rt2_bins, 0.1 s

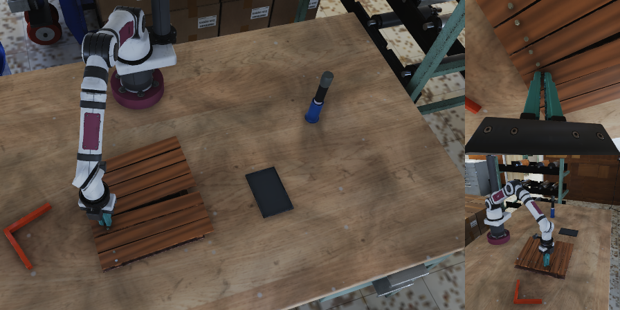R 460 -189 51, 0 0 -100, 42 91 0, 6. Camera 1003 -117 1210, -47 24 -85, 32 94 8

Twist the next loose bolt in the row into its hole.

0 128 128 128 128 128 128 255
